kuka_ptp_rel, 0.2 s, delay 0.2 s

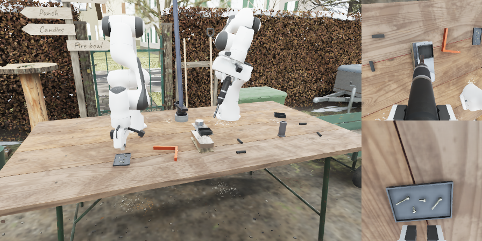R joints -4 12 -6 151 4 17 -89, 476 -443 77, 0 0 -100, 97 -26 0, 12. L joints 51 -22 -21 142 12 43 12, 464 103 359, 10 -38 -92, -19 -92 35, 33. Camera 1521 -467 575, -90 27 -34, 29 96 0

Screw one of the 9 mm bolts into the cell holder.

L: PTP_REL {A1 2.94, A2 4.74, A3 1.37, A4 -3.32, A5 5.21, A6 -3.61, A7 -0.15}
L: GRIP(23.1)
